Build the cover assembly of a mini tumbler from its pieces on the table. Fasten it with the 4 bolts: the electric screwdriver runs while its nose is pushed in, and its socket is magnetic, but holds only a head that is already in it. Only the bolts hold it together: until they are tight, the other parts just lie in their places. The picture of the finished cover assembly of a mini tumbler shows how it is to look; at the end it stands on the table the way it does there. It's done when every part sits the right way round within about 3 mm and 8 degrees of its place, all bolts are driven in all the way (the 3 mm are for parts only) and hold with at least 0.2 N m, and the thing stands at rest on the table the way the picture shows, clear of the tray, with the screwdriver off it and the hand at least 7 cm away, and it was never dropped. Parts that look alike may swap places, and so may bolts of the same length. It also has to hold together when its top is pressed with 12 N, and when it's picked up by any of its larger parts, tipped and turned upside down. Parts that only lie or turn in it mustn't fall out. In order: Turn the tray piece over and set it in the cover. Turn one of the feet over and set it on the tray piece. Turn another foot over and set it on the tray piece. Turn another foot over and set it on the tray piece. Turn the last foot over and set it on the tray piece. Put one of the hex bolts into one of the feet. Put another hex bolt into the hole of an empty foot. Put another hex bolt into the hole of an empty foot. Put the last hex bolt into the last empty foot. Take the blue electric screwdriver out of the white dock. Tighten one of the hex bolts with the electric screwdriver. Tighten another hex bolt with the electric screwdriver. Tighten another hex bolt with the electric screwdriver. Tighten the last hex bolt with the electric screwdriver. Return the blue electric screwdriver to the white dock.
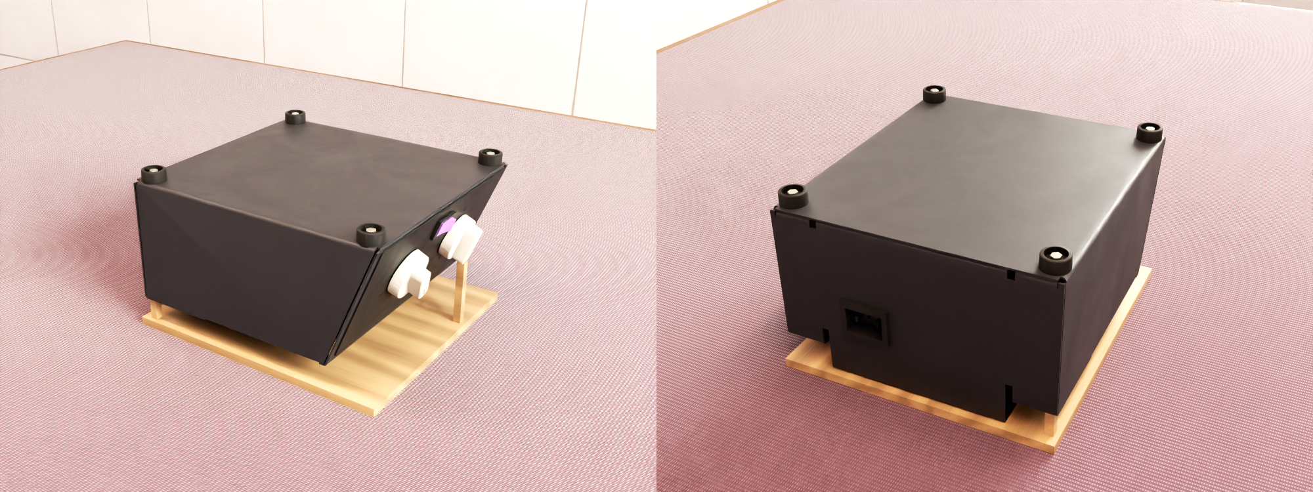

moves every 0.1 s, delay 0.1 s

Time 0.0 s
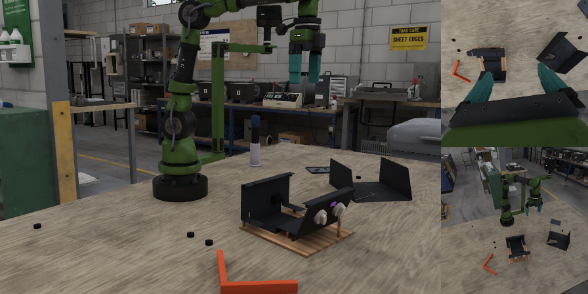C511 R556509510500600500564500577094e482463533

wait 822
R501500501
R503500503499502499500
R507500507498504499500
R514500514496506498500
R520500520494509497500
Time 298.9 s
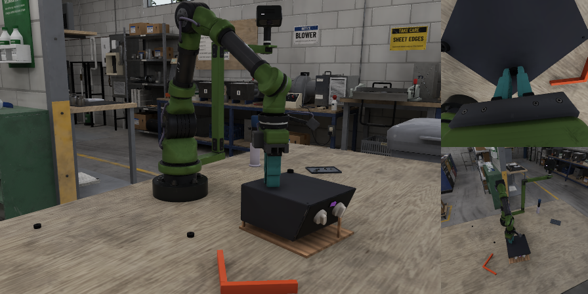C511 R530565465500600500509500400016e483467512

R483487500500493500500
R470492501500488500500
R465498502500485500500
R468502503500486500500
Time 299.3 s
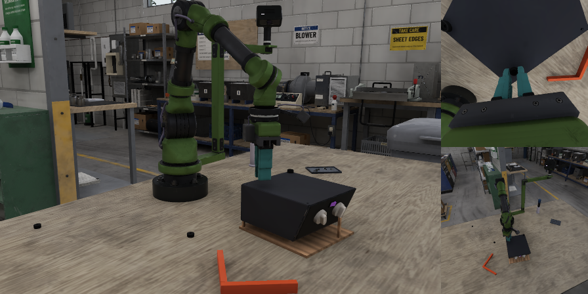C511 R522561465500600500520500402016e479465517

R476503502500489501500
R488502501
hold
hold
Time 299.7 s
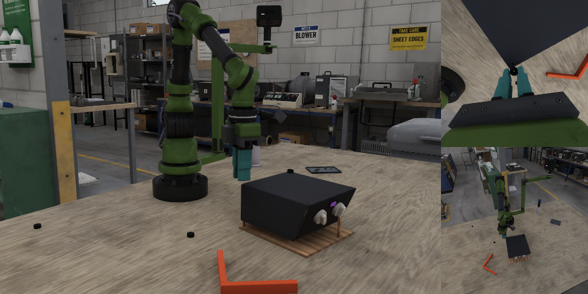C511 R512562466500600500535500406016e476463522

hold
hold
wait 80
R503504502
R506509504
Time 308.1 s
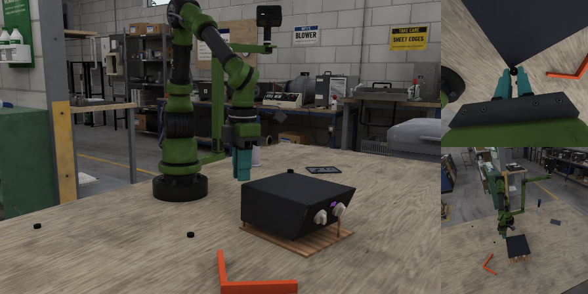C511 R512562466500600500534500406016e476463522

R507510505
R504506503
hold
hold
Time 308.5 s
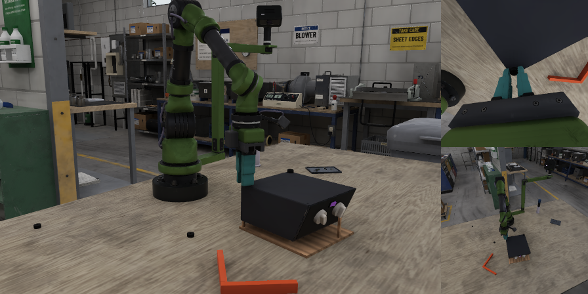C511 R514565468499600500534500406016e477464520

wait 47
R500500500500500500510
hold
hold
hold
hold
hold
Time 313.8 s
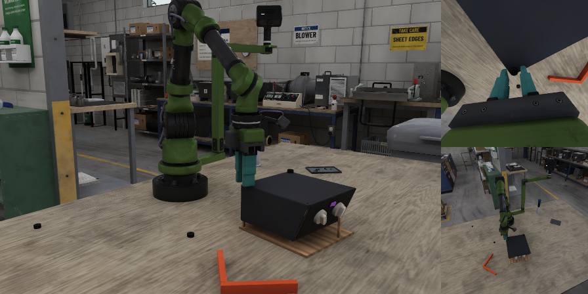C511 R514565468500600500534500406026e477464520

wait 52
R500498500
R499489500
R498481500500501501505
R493483498501505505500
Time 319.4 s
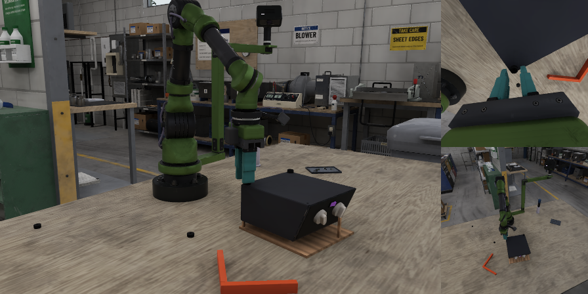C511 R514562468499600500534500406026e476464521

R488489495501508508500
R485496495502511511500
R483499495502513512497
R482499494502513513500
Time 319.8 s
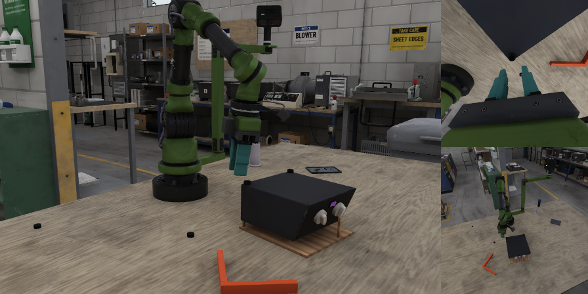C511 R509558466487599503521506402031e477464521

R482499494502513513500
R482500495502513513500
R483499495502513513500
R483499495503512513500
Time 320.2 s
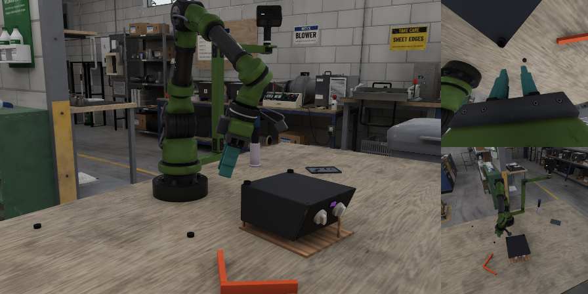C511 R501557464469595510500511401028e479465515

R483500495503512512500
R483501495502513512500
R484502495502513513500
R485506496502512513500
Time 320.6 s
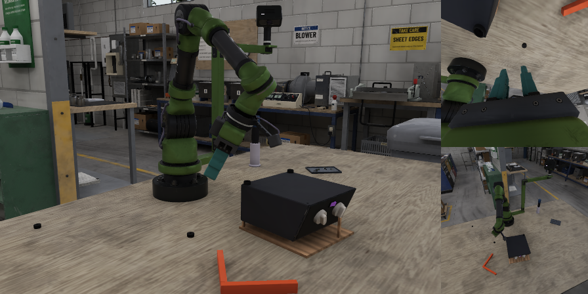C511 R494557462455587521479512403028e482469507

R486510497502512513500
R486514497502513513500
R487517497502513512500
R488520498502513512500
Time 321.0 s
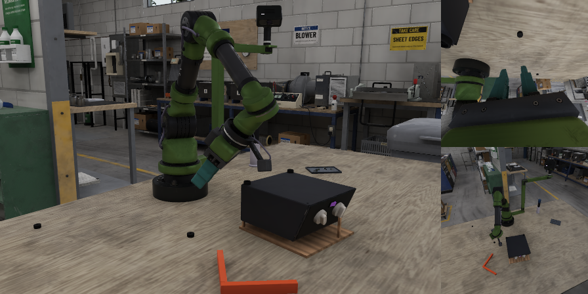C511 R488562460445576533458509410028e487474498

R490523498502512513500
R491525499502512512500
R491525499502511511500
R494526499501508508500
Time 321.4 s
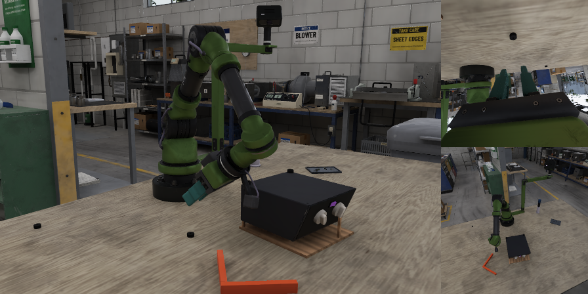C511 R483572459439565547441503419028e492484487

R497526500501505505500
R498521500
R499514499
R500507499
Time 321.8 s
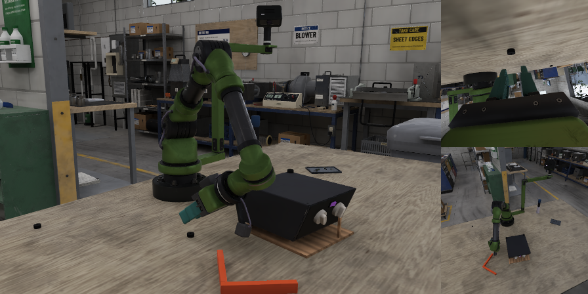C511 R482582459438560552436500423028e495492480

hold
hold
hold
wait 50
R500503500
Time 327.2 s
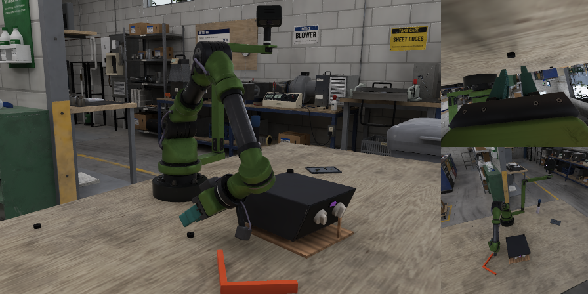C511 R482583459438560551436500423028e495493480

R500511501
R499520501
R499521501e507512494
R500512500
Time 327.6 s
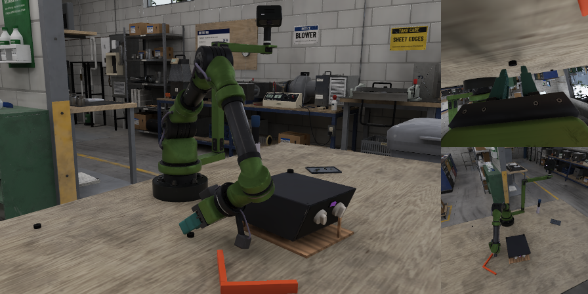C511 R482589459438560551436500423028e496496478

hold
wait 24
R500500500500500500497
hold
hold
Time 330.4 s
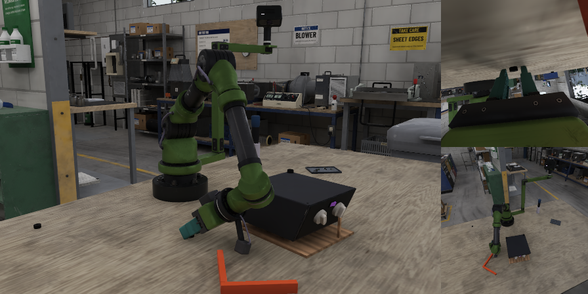C511 R482591459438560551436500423028e497498477

hold
R500500500500500500497
hold
R500500500500500500497
